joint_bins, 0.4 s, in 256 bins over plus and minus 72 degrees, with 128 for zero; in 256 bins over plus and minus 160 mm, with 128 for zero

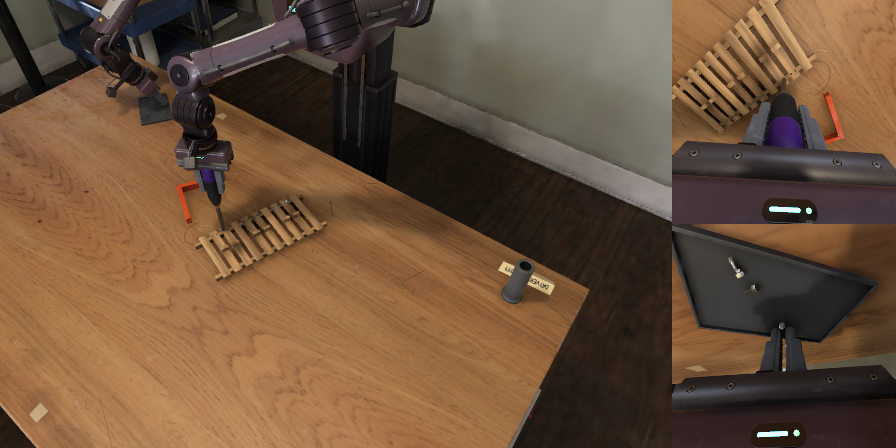R joints 57 74 -97 68 -78 9 -86, 240 -547 19, -46 10 -88, -20 -98 0, 4. L joints 105 6 -122 81 -62 18 16, 513 13 172, 0 0 -100, 51 -86 0, 31. Torso joints 767. Base. Camera 994 727 964, -53 -40 -75, -61 79 1

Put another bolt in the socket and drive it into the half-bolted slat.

128 129 129 130 130 127 129 16 127 128 128 128 128 128 128 0 128 128 128 128
